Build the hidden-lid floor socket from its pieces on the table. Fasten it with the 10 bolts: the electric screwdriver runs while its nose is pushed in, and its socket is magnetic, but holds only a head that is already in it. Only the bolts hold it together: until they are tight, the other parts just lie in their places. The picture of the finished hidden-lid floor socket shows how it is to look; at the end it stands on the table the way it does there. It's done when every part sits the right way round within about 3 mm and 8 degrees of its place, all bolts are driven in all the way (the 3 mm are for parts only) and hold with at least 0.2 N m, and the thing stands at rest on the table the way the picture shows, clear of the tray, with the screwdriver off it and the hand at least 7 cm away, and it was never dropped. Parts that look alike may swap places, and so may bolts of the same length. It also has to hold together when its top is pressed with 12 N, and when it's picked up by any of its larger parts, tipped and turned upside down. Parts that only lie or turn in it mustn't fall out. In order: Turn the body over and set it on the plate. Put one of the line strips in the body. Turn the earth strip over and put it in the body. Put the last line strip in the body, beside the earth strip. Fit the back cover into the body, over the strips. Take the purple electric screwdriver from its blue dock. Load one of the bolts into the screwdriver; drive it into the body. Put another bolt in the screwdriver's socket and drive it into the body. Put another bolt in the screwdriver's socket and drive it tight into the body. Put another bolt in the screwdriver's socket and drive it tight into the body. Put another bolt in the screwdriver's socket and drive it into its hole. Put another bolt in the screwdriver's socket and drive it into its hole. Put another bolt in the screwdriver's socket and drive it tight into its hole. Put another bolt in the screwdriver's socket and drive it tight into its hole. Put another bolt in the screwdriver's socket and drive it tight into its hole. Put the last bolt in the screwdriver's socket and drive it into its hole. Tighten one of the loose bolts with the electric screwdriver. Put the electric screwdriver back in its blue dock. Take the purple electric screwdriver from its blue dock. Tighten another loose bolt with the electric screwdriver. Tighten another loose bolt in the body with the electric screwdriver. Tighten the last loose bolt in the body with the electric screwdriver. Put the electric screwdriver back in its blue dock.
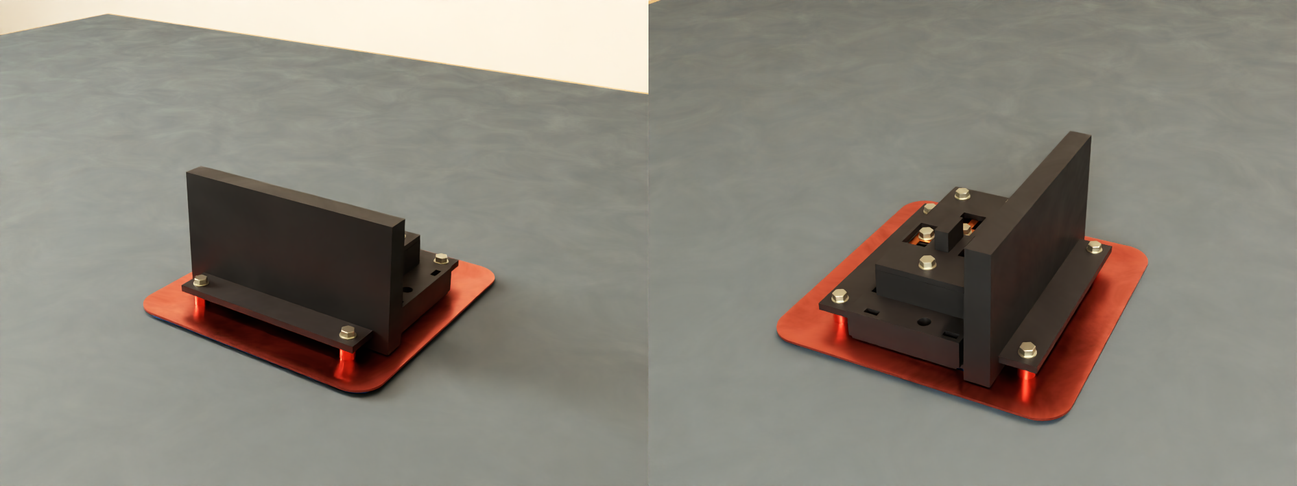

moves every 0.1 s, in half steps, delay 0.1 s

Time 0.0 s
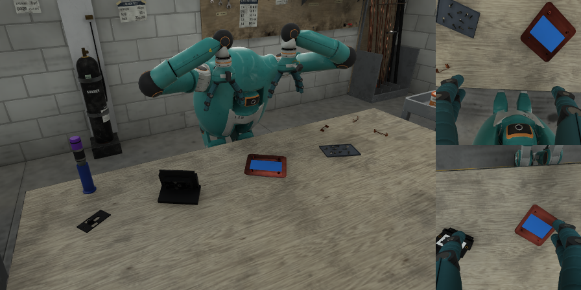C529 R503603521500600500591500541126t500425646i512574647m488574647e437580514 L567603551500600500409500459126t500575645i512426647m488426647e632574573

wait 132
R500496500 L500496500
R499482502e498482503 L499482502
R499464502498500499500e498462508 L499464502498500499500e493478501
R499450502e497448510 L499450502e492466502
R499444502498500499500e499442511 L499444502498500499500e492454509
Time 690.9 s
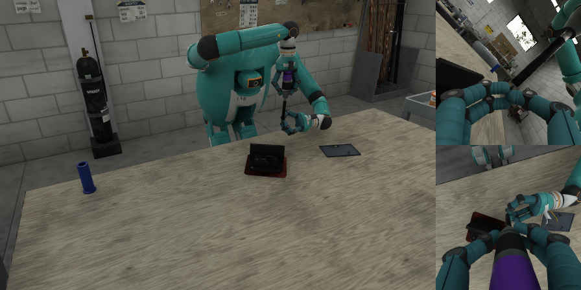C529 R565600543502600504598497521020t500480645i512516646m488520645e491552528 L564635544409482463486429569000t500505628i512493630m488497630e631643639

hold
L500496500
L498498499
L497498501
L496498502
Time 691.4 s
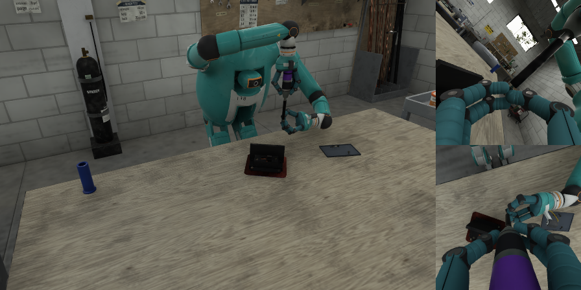C529 R565600543502600504598497521020t500480645i512516646m488520645e491552528 L564634544409482463486429569000t500505628i512493630m488497630e631643639

hold
L501498503
hold
L504500500
L502498497
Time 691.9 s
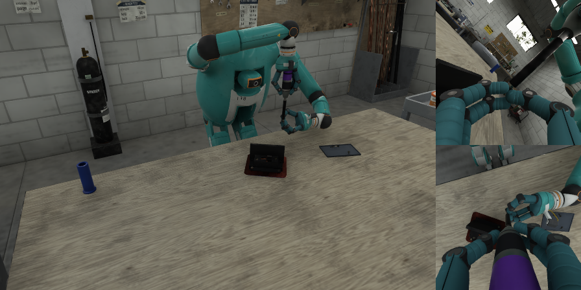C529 R565600543502600504598497522020t500480645i512516646m488520645e491552528 L564634545409482463486429569000t500505628i512492630m488497630e631643640

R500500500500498500500
R500500500500482500500
R500502500500462500500 L497498501
R500502500500452500500
R500500500500450500500
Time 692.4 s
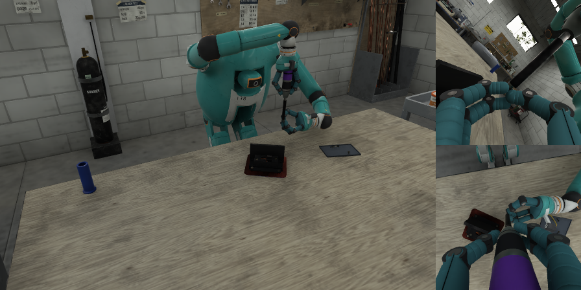C529 R565600543501600505592497539020t500480645i512516646m488520645e492554527 L564634544409482463486429569000t500505628i512492630m488497630e631643640

R500500500500448500500
R500500500500450500500
R499500502500450500500 L501498498
R497500501500450500500 Li500503499
R500500500500450500500
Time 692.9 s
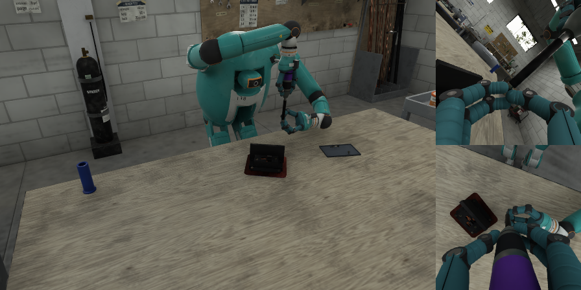C529 R565600543499600505567497575020t500480645i512516646m488520645e493556527 L564634544409482463486429569000t500505628i512492630m488497630e631643639

R500500500500450500500
R502500501500450500500
R503500499500456500500e506500501
R501500498500490500500
R498498499500528500500
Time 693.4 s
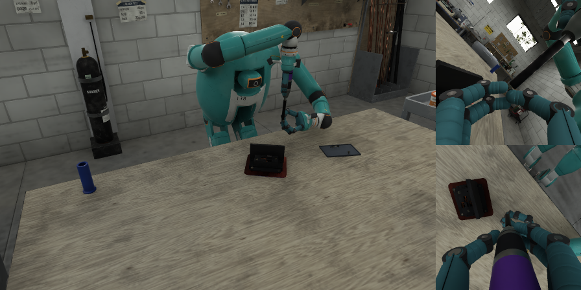C529 R565600543497600504526497597020t500480645i512516646m488520645e495558527 L564634544409482463486429569000t500505629i512491631m488497630e631643639

R497500501500546500500
R498500499500550500500
R500500500500550500500
R502500501500550500500
R501500503500550500500e495488502
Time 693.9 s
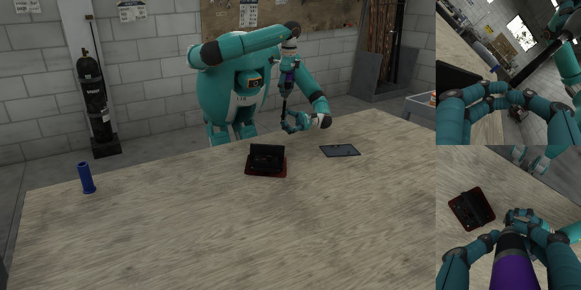C529 R565600543499600505560497580020t500480645i512516646m488520645e494557527 L564634544409482463486429569000t500505628i512491631m488497630e631643639

R501500503500550500500
R499500502500550500500
R498498499500550500500
R498500499500550500500
R500500500500548500500
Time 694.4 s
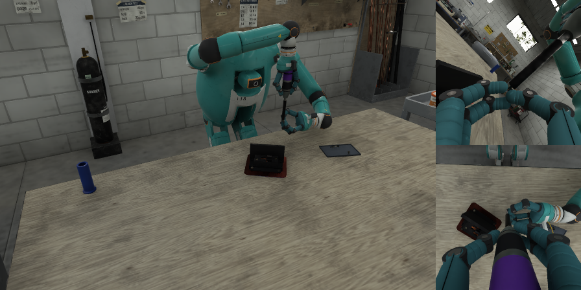C529 R565600543501600504592497539020t500480645i512516646m488520645e492554527 L564634544409482463486429569000t500505628i512491631m488497630e631643639

R500500500500532500500
hold
hold
hold
hold
L499500502
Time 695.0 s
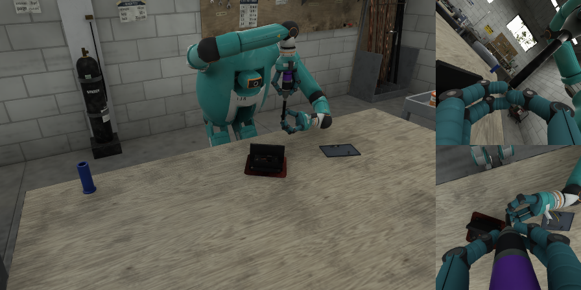C529 R565600543502600504598497521020t500480645i512516646m488520645e491554527 L564634544409482463486429569000t500505628i512491631m488497630e631643639

hold
L500502500
L500506500
L500510500
L499512502
L499510502
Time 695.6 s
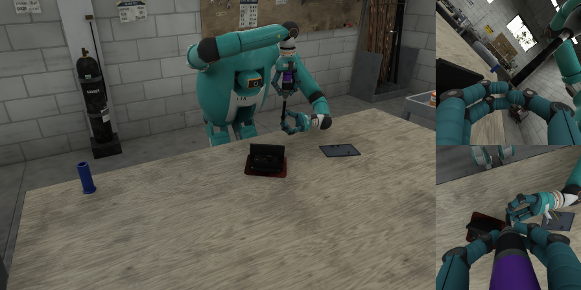C529 R565600543502600504598497521020t500480645i512516646m488520645e491554527 L564635544409482463486429569000t500506629i512492631m488497630e631644639

L501510503
L509508505
L518504508
L518502508
hold
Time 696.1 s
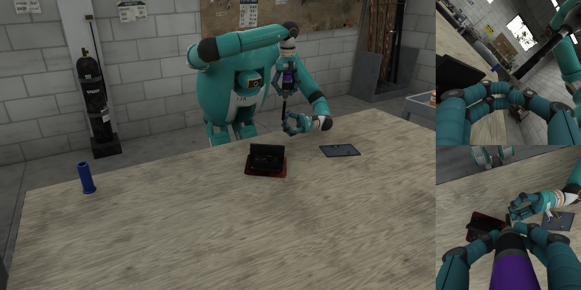C529 R565600543502600504598497521020t500480645i512516646m488520645e491554527 L567637545409482463486429569000t500505629i512493630m488497630e631644641

hold
L500498500
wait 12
L498500496498500499500
L492500493497500498500
L489500491495500497500
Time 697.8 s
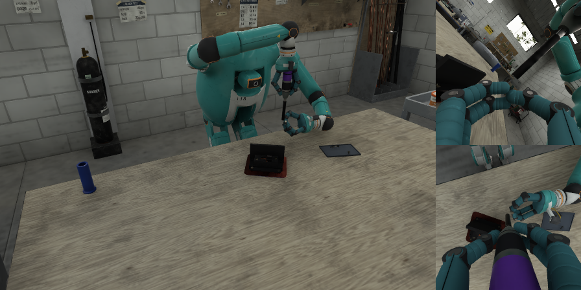C529 R565600543502600504598497521020t500480645i512516646m488520645e491554527 L567637545409482463486429569000t500505629i512493630m488497630e631644641

L486500492496500495500
L487494495498500496500
L490488497497500498500e504492493
L495488497
L500492500
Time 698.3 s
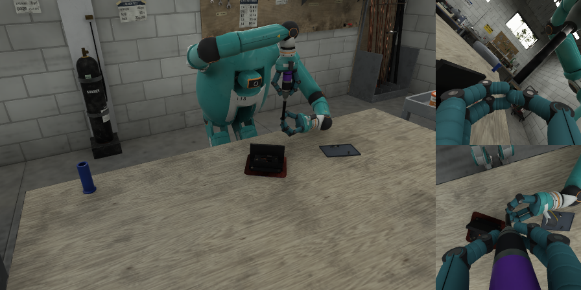C529 R565600543502600504598497521020t500480645i512516646m488520645e491553527 L564635544408483464484433572000t500505629i512493630m488497630e631643638

L499496502
L500496500
hold
L498496499
hold
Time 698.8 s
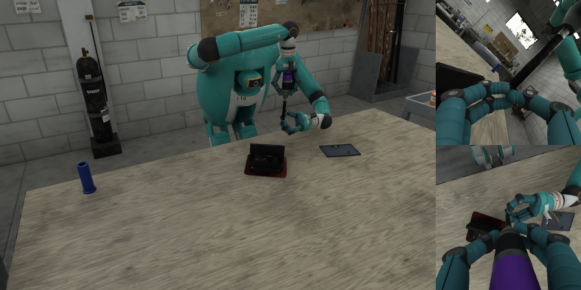C529 R565600543502600504598497521020t500480645i512516646m488520645e491554527 L564634544408483464484432572000t500505628i512493630m488497630e631643638

L496498502
hold
L500498504
L502498504
L503498502
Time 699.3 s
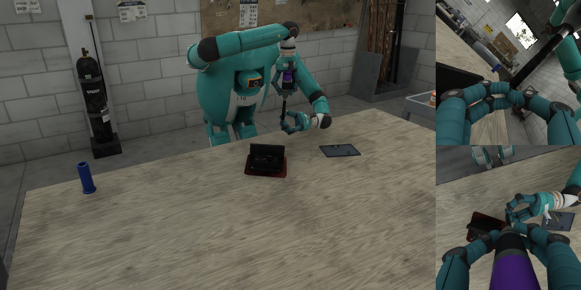C529 R565600543502600504598497521020t500480645i512516646m488520645e491553527 L563634544408483464484432572000t500505628i512493630m488497630e631643639

L503500499
R500500500500498500500 L499500497
R500500500500480500500
R500500500500462500500e504500500
R500498500500452500500
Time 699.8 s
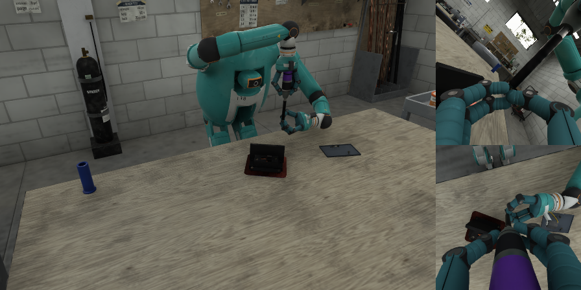C529 R565600543502600505596497527020t500480645i512516646m488520645e491554527 L564634544408483464484432572000t500505628i512493630m488497630e631643639

R500498500498450499500 L499498502
R500496500498450499500
R500498500500450500500
R500498500500450500500
R500498500500452500500e503502502
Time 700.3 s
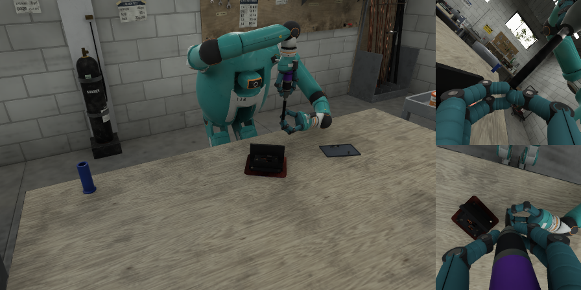C529 R565600543499600505570497572020t500480645i512516646m488520645e493556527 L563634544408483464484433572000t500505628i512493630m488497630e632644639

R500498500498450499500
R500498500498450499500
R500504500499450502500
R500496500499456502500
R500496500500490500500
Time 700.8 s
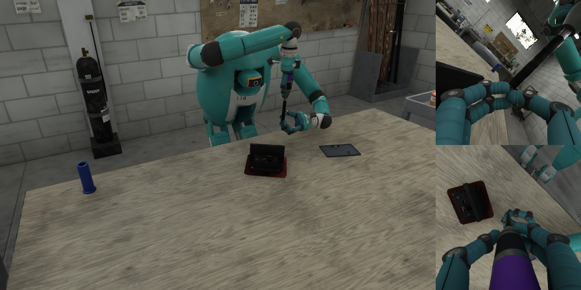C529 R565600543498600504533497594020t500480645i512516646m488520645e495558527 L563634544408483464484432572000t500505628i512493630m488497630e631643639

R497496501498528499500
R497498501498546499500e493488501 L501500498
R500498500499550502500
R500498500500550500500
R500498500500552500500
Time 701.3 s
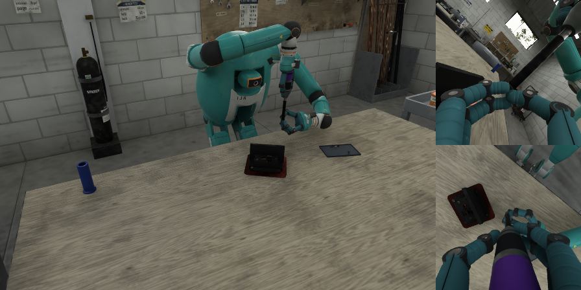C529 R565600543498600504552497586020t500480645i512516646m488520645e494557527 L563634544408483464484432572000t500505629i512493630m488497630e631643639

R500500500500550500500
R500500500500550500500e495488502
R501498503500550500500
R501496503500550500500
R502496501500550500500
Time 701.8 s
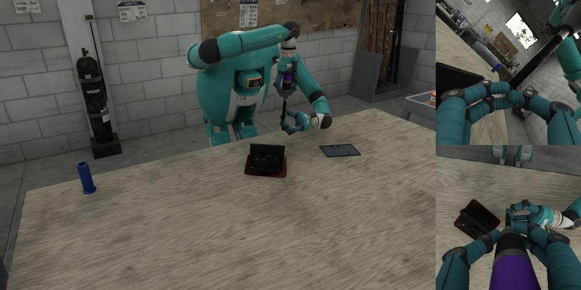C529 R565600543501600504588497547020t500480645i512516646m488520645e492554527 L564634544408483464484432572000t500505629i512493630m488497630e631643639

R500498500500548500500
R500498500500530500500
hold
hold
R500498500501500498500
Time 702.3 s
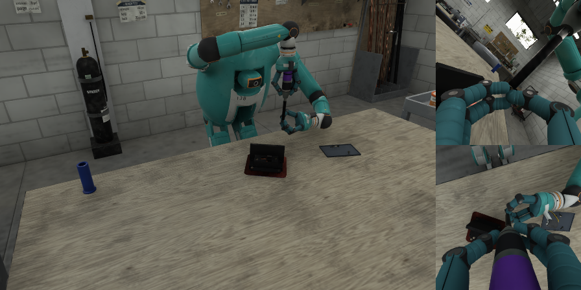C529 R565600543502600504598497521020t500480645i512516646m488520645e492554527 L564634544408483464484433572000t500505628i512493630m488497630e631643639

hold
R499496502500500500500i500481491
hold
hold
R500498500 L500502500
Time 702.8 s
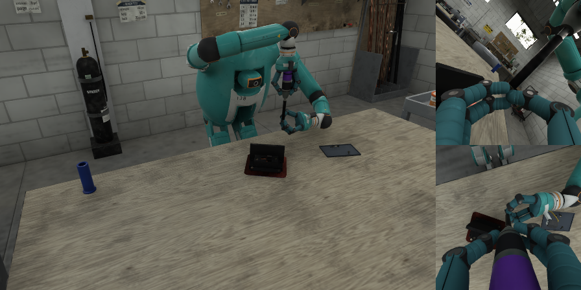C529 R565600543502600504598497521020t500480645i512516646m488520645e491554527 L564634544408483464484433572000t500505628i512494630m488497630e631643639

L500506500
L500508500
L500510500
L500512500
L502512501
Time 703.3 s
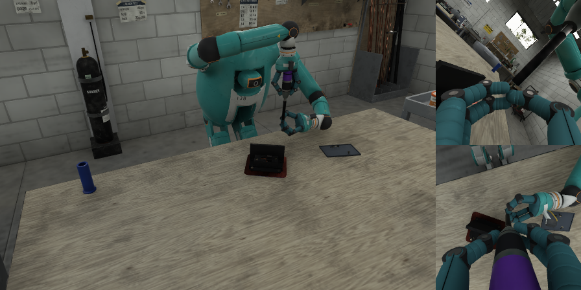C529 R565600543502600504598497521020t500480645i512516646m488520645e491554527 L564636544408483464484433572000t500505628i512494630m488497630e630643639

L507508504
L515504506
L518502508
hold
L503500502
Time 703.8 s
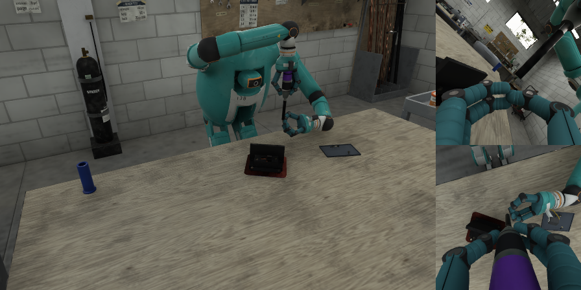C529 R565600543502600504598497521020t500480645i512516646m488520645e491554527 L567638545408483464484432572000t500505628i512494630m488497630e631643640

hold
hold
hold
hold
hold
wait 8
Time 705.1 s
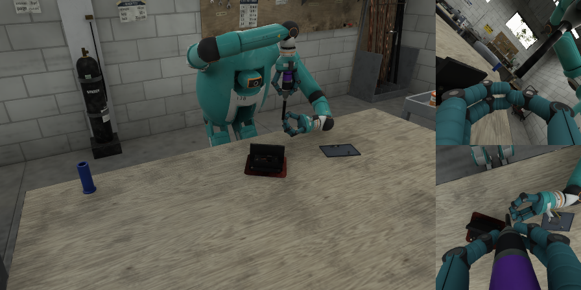C529 R565600543502600504598497521020t500480645i512516646m488520645e491554527 L567638545408483464484433572000t500505628i512494630m488497630e631643641

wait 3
R498496496 L506500501t500500499i500499500m500500499
R494494494 L515500506t500501500m500498500
R482496483 L528504511504500500500t500507501i500495501m500493501
R467502470e463500493 L544506516512500500500i500495501m500492501
R450510454 L551506515523500499500t500506501m500494501
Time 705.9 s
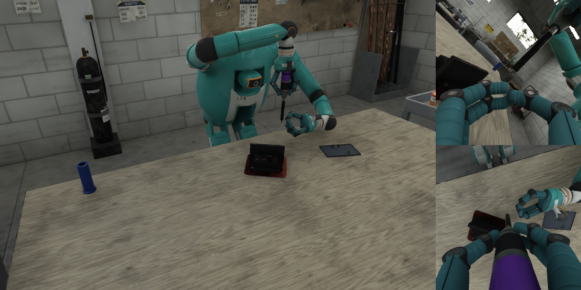C529 R562600540502600504598497521020t500480645i512516646m488520645e489554527 L571638547408484463484431570000t500508629i512492630m488493630e632643642

R438516440 L553506512539500499500
R433516432500500500500 L548504500553498500500e550440510
R427520429 L544508491564496500500
R434526433 L541506484569494500500
R439540440 L538508482571490501500
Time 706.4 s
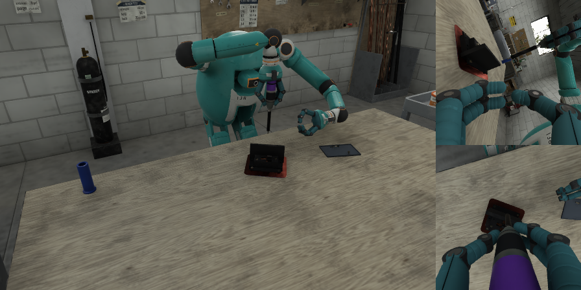C529 R545605523502600504598497521020t500480645i512516646m488520645e471557525 L585640547409503458483406531007t500513629i512489631m488489631e645630646

R453548453 L539504480571486501500
R467556465 L539504483570482503500
R480552479 L541504484568478502500
R492540491e493512501 L541504484566476501500
R498524496 L543502485567472503500
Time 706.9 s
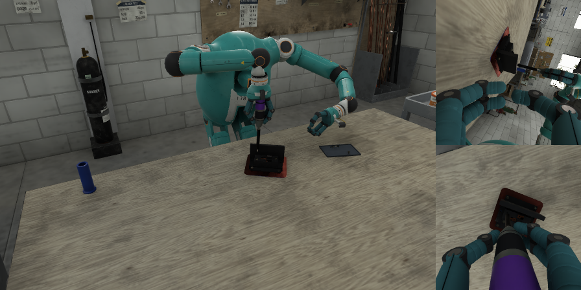C529 R535619513502600505598497521020t500480645i512516646m488520645e461565524 L596643542416530455486408464007t500513629i512489631m488489631e656611642

R500510500500500500500 L540502486565470502500
L540506486564466501500
L539502483561462502500
L538504485558460503500
L539504483556456502500
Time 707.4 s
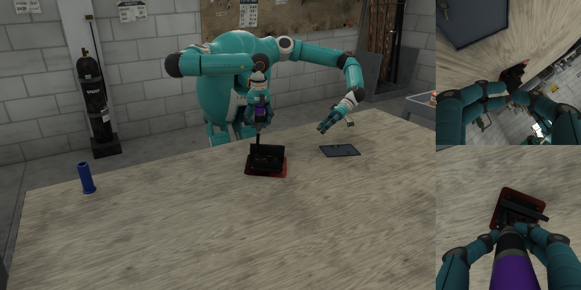C529 R535622513502600505598497521020t500480645i512516646m488520645e460566524 L608644538430557456513449415007t500513629i512489631m488489631e660590634

L539504483555454501500
L538504485553450500500
L536504486551448499500
L535504483548446500500
L535506483544442500500
